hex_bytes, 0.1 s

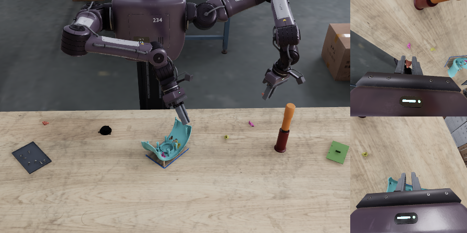R 39 1009 1121, 41 73 -55, -35 -43 -83, 15. L 375 1010 1273, -24 97 2, -72 -16 -67, 18. Base. Camera 1176, 0 66 75, 100 0 0

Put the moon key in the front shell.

80280280580B814827DDF77F90685477C79D7A4FFB800800800
